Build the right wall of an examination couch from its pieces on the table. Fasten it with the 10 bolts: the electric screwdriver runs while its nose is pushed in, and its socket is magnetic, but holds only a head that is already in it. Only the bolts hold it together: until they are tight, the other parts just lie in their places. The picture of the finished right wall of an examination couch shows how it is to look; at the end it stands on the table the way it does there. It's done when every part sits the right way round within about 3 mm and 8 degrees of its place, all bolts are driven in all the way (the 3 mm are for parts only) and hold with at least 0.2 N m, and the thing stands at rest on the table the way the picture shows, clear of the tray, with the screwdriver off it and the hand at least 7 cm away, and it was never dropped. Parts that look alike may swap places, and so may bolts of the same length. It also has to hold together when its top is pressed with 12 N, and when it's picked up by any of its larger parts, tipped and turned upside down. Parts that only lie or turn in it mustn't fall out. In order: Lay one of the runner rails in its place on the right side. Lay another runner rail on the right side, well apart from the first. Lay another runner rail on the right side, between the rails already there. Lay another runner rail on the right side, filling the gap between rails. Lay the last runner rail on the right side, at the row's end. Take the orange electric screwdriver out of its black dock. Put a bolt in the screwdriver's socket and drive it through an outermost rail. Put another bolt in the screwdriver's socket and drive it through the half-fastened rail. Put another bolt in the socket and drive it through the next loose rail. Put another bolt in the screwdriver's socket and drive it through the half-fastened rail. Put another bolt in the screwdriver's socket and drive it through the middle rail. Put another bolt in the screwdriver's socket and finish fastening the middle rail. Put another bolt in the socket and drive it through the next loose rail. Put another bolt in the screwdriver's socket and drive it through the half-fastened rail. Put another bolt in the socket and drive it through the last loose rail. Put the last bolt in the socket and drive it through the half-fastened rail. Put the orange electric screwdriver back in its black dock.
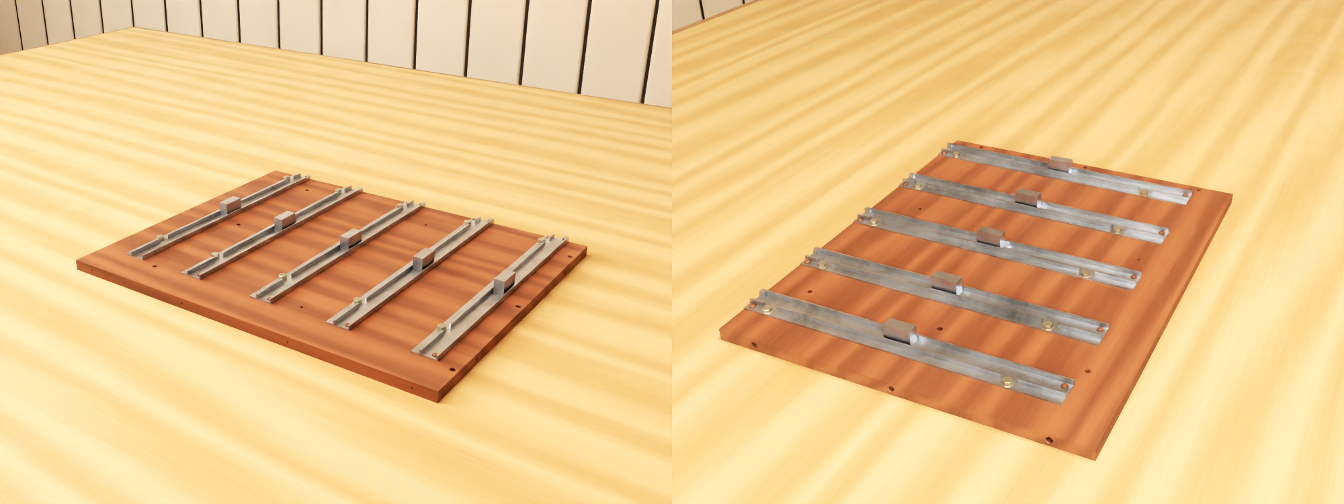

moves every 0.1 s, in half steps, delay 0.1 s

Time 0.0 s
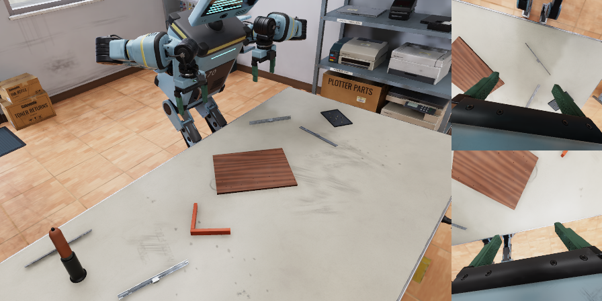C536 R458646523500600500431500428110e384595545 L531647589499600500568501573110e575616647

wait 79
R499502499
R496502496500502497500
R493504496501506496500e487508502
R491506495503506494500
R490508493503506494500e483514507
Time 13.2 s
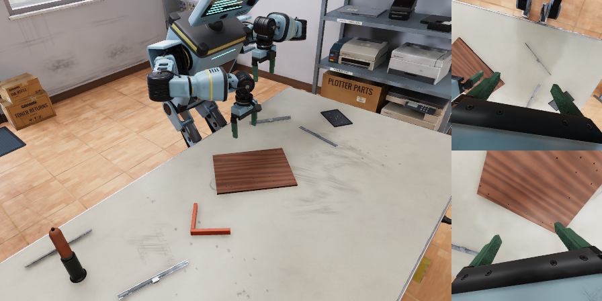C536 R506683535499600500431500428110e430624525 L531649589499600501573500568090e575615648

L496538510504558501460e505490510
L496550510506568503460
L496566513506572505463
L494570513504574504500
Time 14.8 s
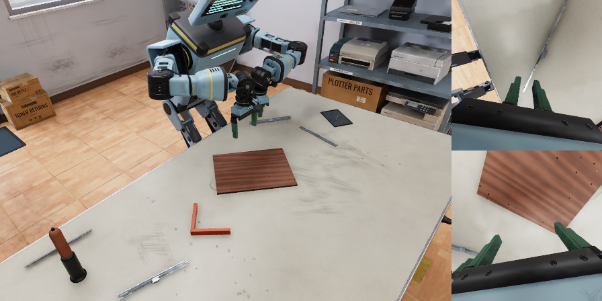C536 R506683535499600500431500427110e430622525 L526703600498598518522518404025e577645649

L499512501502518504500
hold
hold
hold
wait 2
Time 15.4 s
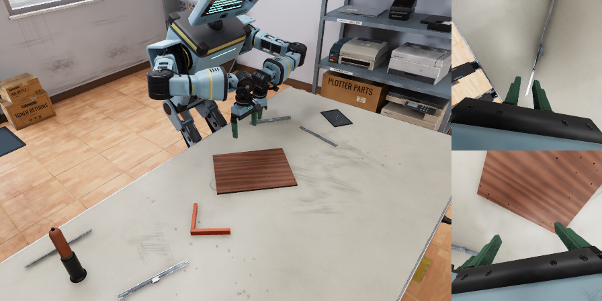C536 R506683535499600500431500428110e430622525 L526704600498598519517519403025e577646649

L500500500
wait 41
L503504497493500499491
L508512494483502498500
L511522494477502496500
L508530494477502496500
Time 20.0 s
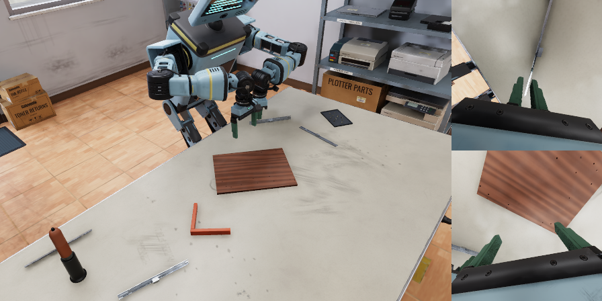C536 R506683535500600500431500428110e430622525 L527706599499599511517511402016e579647652

L504530496483502498500e509508516
L503524497
L501514499
hold
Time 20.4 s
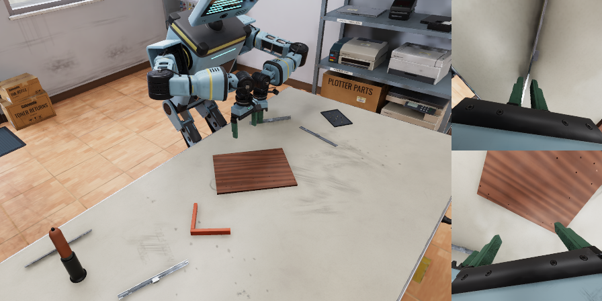C536 R506683535499600500431500428110e430622525 L528712598500600501516501401016e580649654

hold
L500500500500500500484
hold
hold
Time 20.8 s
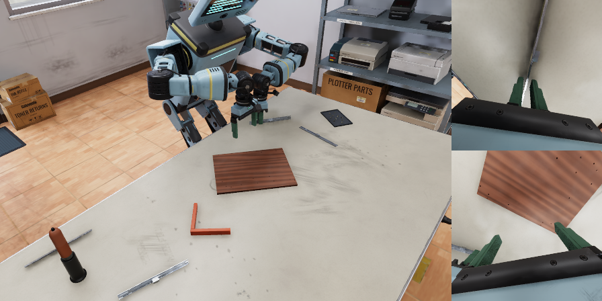C536 R506683535499600500431500428110e430622525 L528712598500600501516501401003e580649655

hold
hold
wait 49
R504500501506506500460 L499494499
R513498504514514499460 L500480497
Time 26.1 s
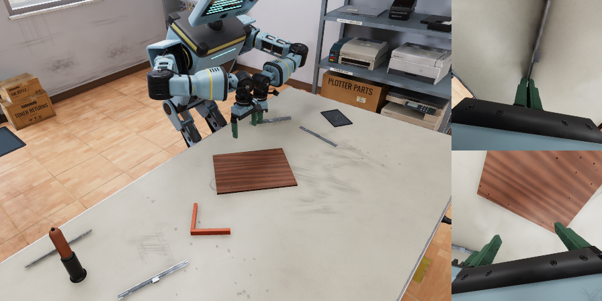C536 R507683535500600502430501429107e430622525 L528712598500600501516501401003e580649654

R524494506521524500460 L498468490
R532492507530532503460 L493462478
R543492509534538504460 L485462457493502499500
R552494511534538507467 L479464433481506497500
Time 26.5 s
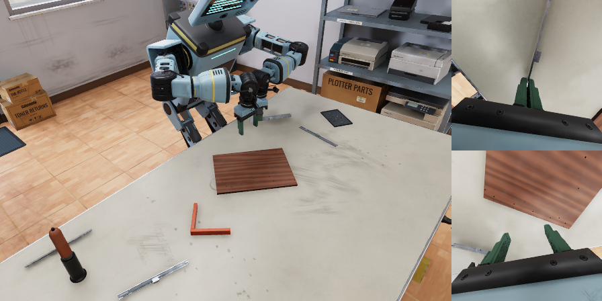C536 R514682537501597522415512448049e436625525 L526704593501600499515499401003e579645651

R556494515534536509500 L476468419467508495500
R555500520536536511500 L475472411454512494500
R548508527536536514500 L474476409447514496500
R537518536535534515500 L474478412446514497500e494506495
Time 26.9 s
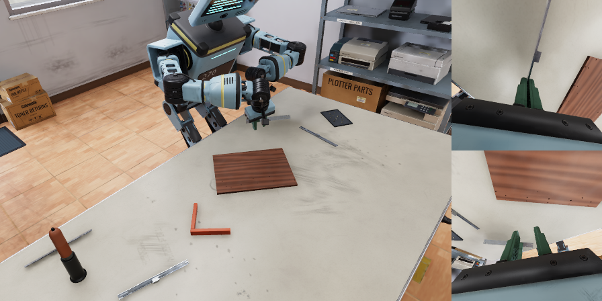C536 R524681540502590545405515474030e447630527 L522699577503596474508473404003e575644646

R525524538533530517500 L476480422448514499500
R512524535532528518500 L477484433452514500500
R504518528528524517500 L480488447458512502500
R501512520521518513500 L487488461466508502500
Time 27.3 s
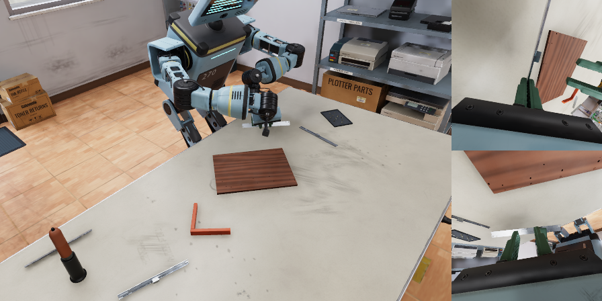C536 R529686548503576565400505499030e451637528 L516695560499580441499441420003e574649646

R499508513513510509500 L493492478479506500500
R500504506506504503500
L499502499497500500500
R500500500500500500500 L500500500
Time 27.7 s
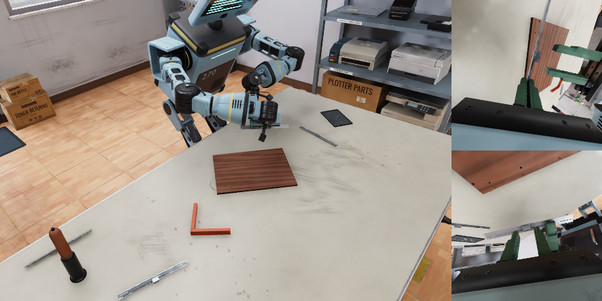C536 R529688550504571571400500506030e452639529 L515693556497572430496430428003e574651647

L500500500
hold
hold
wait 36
R499506504
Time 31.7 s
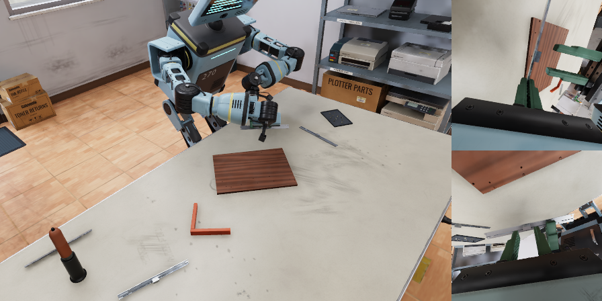C536 R529688550504571571400499506030e452639529 L515693556497572430496430428003e574651647

R499516513501500499500
R501522520e497506500
R503522521501500499500
R501516517
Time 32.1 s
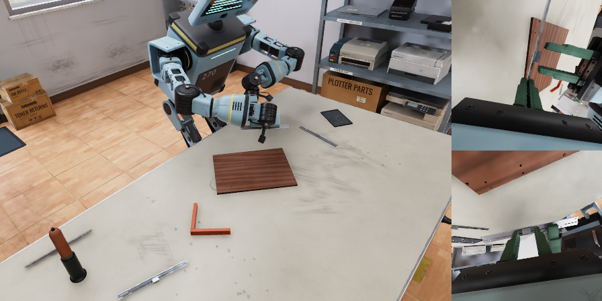C536 R529692554504570572400500506030e451641529 L515693556497572430496430428003e574651647

R500510508501500499500
hold
hold
R500500500500500500470
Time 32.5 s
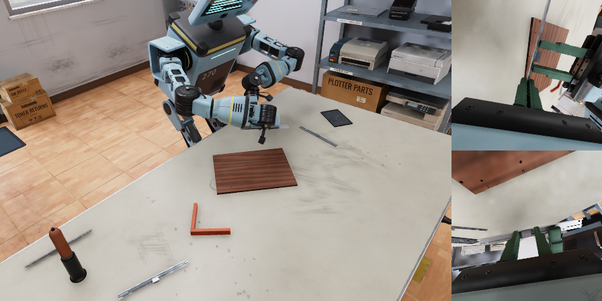C536 R529693555504569572400501506030e451641529 L515694556497572430497430428003e574651647

hold
hold
hold
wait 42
L500500500500500500515
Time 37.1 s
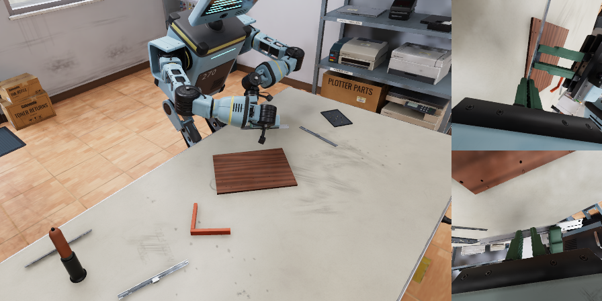C536 R529693555504569572400501506017e451641529 L515694556497572430496430428003e574651647

hold
hold
hold
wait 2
L502496504
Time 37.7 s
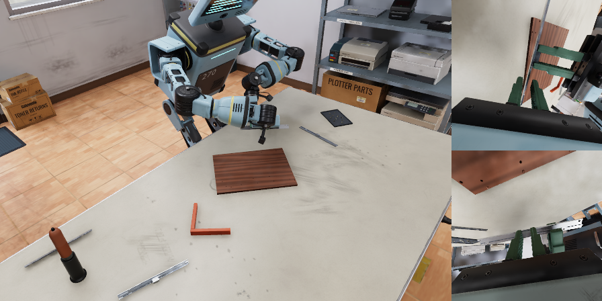C536 R529693555504569572400501505017e451642529 L515693556497572430496430428018e574651647

L502488513
R498500496497494500500 L501476523
R497504489490478499500 L500462535
R493506478482462500500 L506462541502496504512
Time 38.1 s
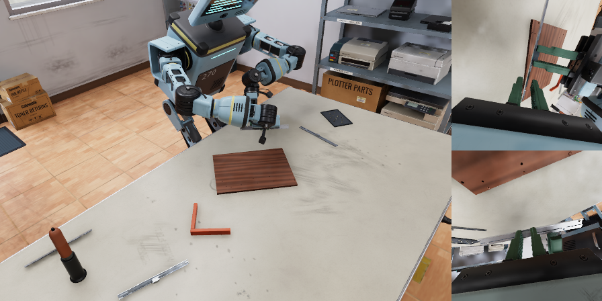C536 R529693554500572570400501498017e453641529 L515688561497572430496430428018e577649649

R493508466474448496500 L516482536505488512500
R493508454471438493500e555474523 L527500533508478521500
R491510444470434492500 L540506539510468528500e525514541
R494510438471434487500 L552506550512462532500
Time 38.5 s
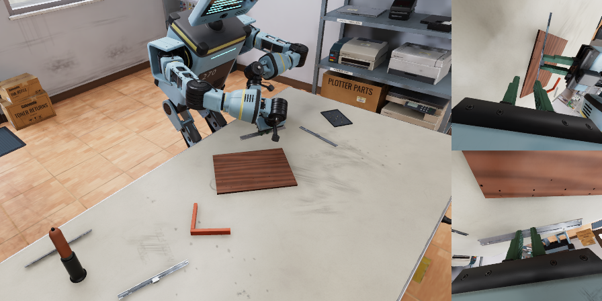C536 R527695544477585548410501456017e464636534 L521686569497575434518435426030e582650656

R494510435472434483500 L563508562512460535500
R495512434475436480500 L572508570513460533500
R499510435479436478500e490482493 L573510574513460533500
R501512436482436475500 L573510574512458532500e528504595
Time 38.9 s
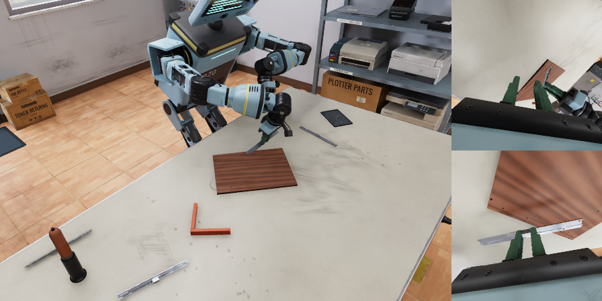C536 R526698529475595516448501415017e465633534 L538689586497580441560454434030e589654675

R501512439486434474500 L572510573513458530500
R504512442490436472500 L572508570514458529500
R504520447493442472500 L572512573514456529500
R506520454496448475500 L575510572513456528500
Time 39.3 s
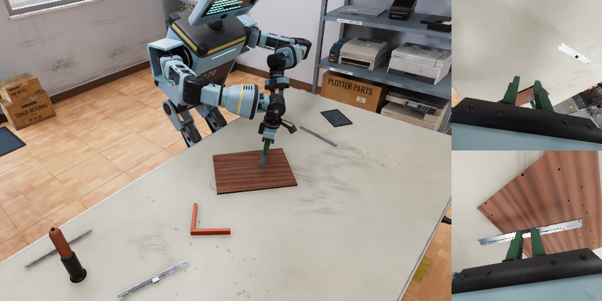C536 R527701518490599502486501401017e457633530 L552690600497585447584473452030e593654696

R503522467498458482500 L573510574511456526500
R503522481499472486500 L573510574513454525500e495478589
R501522493 L572510573513454525500
R501516499 L575510572513454525500
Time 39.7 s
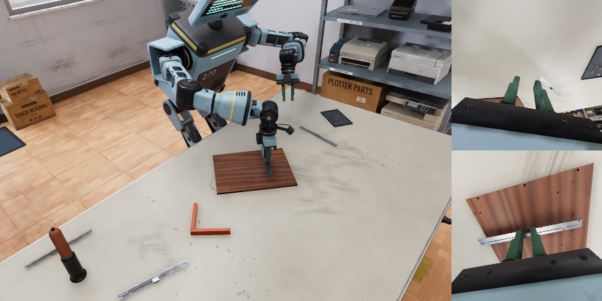C536 R527706513500600500508500400017e453636529 L570693619497589454599497487030e592650716

L576510574514454523500
L576506574513452522500
L572506573511452521500
L572506573512452519500
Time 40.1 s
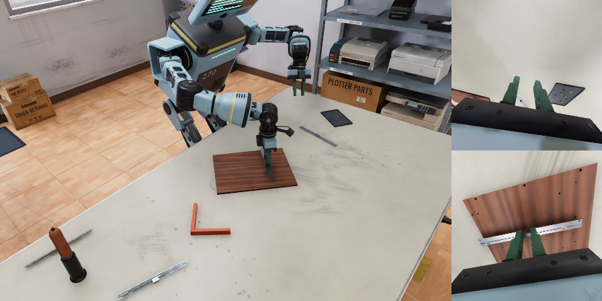C536 R527707513500600500508500400017e453636529 L587694635497592461596513524030e587645732

L573508571512452519500
L573508571514450518500
L575508572512450516500
L576508574512450516500
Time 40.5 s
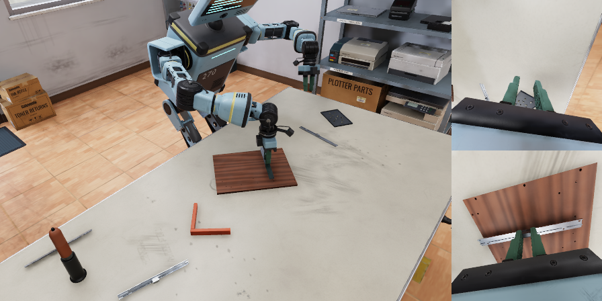C536 R527707513500600500508500400017e453636529 L601696649497595468581521555030e583641741

L575508575512450514500
L573508574512450514500
L573508571512450514500
L573508574512448511500
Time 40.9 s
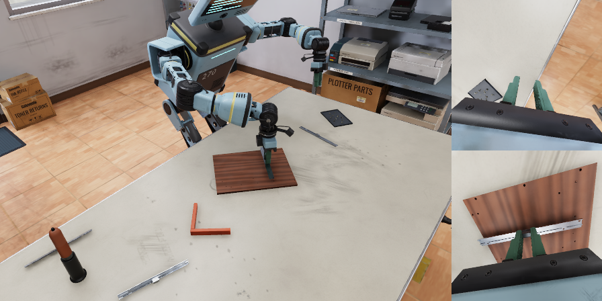C536 R527707513500600500508500400017e453636529 L619697667497597477547522586030e581639746

L573508574513448509500
L573508574513448509500
L575508572512448508500e504496496
L575508572510448507500
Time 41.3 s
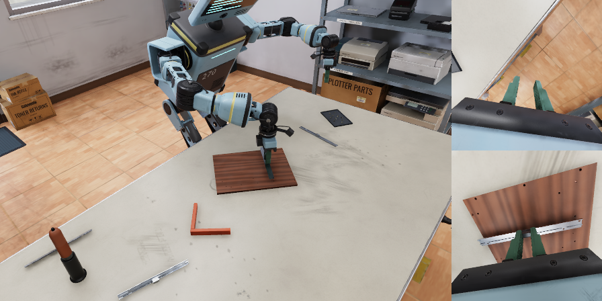C536 R527707513500600500508500400017e453636529 L633699682498599484513516598030e581638746

L573506574512448505500
L572508573512448505500
L569508570511448502500
L563508565511450502500
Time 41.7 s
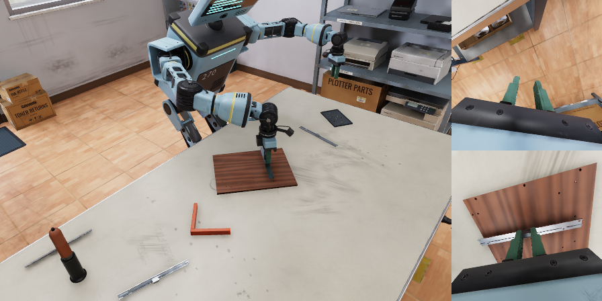C536 R527707513500600500508500400017e453636529 L651701700499600492468507595030e583640741

L554506554511452502500
L545504543511458499500
L534502531508468500500
L521502519504478498500
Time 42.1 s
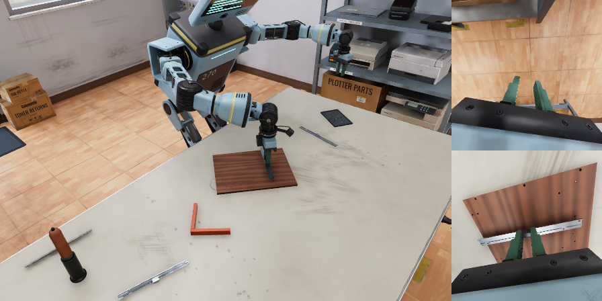C536 R527707513500600500508500400017e453636529 L659701708499600498444501583030e587642734

L509502508
L503500503501498499500
hold
hold
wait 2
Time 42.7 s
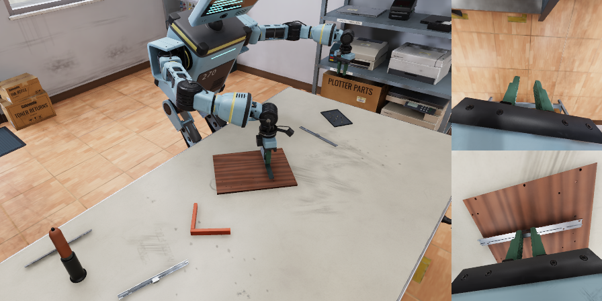C536 R527707513500600500508500400017e453637529 L660702709500600499440501580030e587642733

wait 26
R501506499500498500500
R505512497501496501500
R505514497
R501512499
R500510500
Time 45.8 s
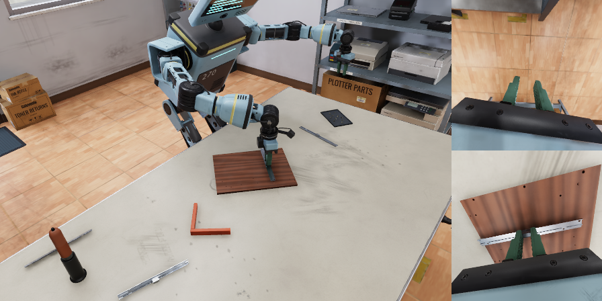C536 R528709513499600501510501400017e455638530 L660702709500600499440501580030e587642734

R500508500
R500506500
R500508500
hold
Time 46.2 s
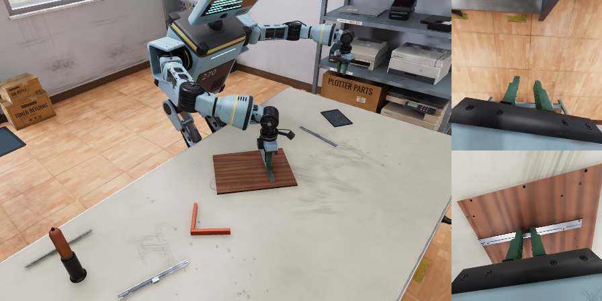C536 R528710513499600501510501400017e455639530 L660702709500600499440501580030e587642734

hold
R500506497
hold
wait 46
R500502497500500500514
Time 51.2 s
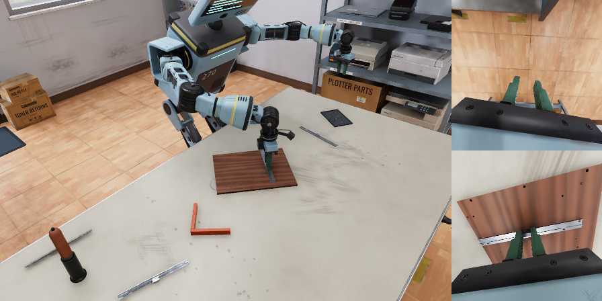C536 R528710513499600501510501400017e455639530 L660702709500600499440501580030e587642734

R500502497500500500513
hold
R500502500
hold
R500500500
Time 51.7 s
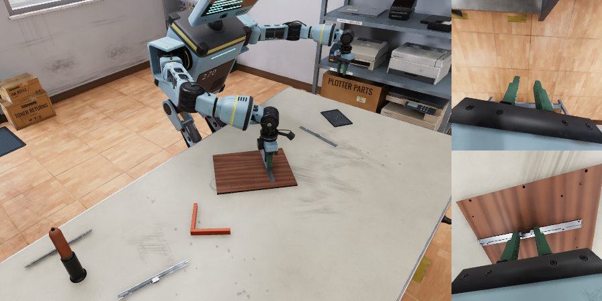C536 R528710513499600501510501400030e455639530 L660702709500600499440501580030e587642734

R500498500
R500490500
R500480500e499482499
R500472500
R500468500
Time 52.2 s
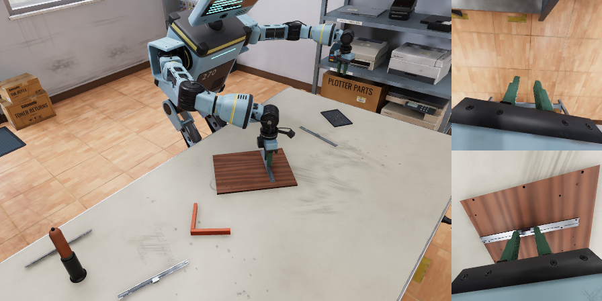C536 R528707513499600501510501400030e455636530 L660701709500600499440501580030e587642734

R500460500
R500450500
R500450500499500499500
R499462501
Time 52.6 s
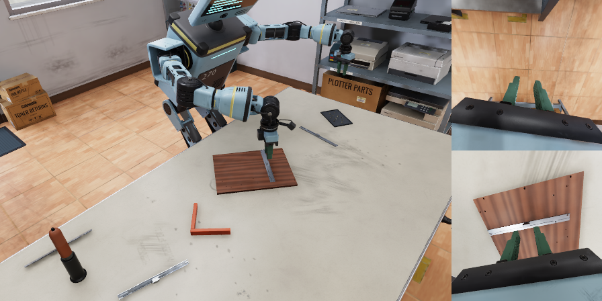C536 R528697513500600500510500400030e453632529 L660702709500600499440501580030e587642733

R500478500
R500492500
hold
hold
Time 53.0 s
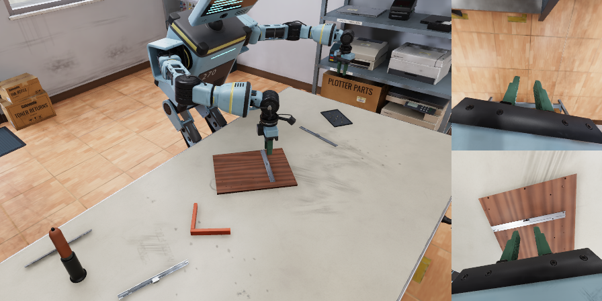C536 R528694513500600500510500400030e453630529 L660702709500600499440501580030e587642733

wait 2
B501498500
B501496500
B502493500
B503491500
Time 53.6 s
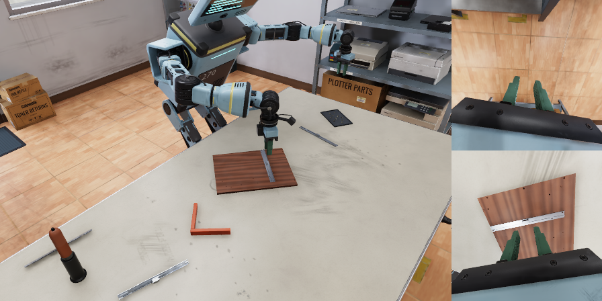C536 R527694511500600500510500400030e452630527 L659702707500600499440501580030e587642732

B504489500
B504487500
B505484500
B506482500
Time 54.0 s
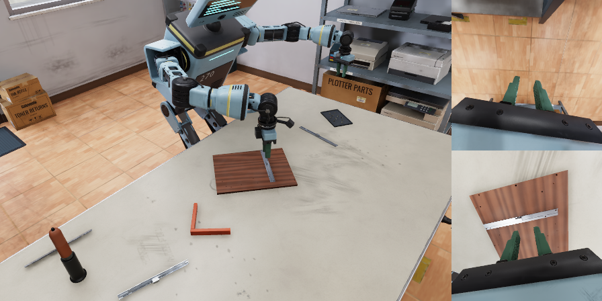C536 R525694506500600500510500400030e450630522 L657702702500600499440501580030e584642727

B506480500
B507478500
B507477500
B508475500
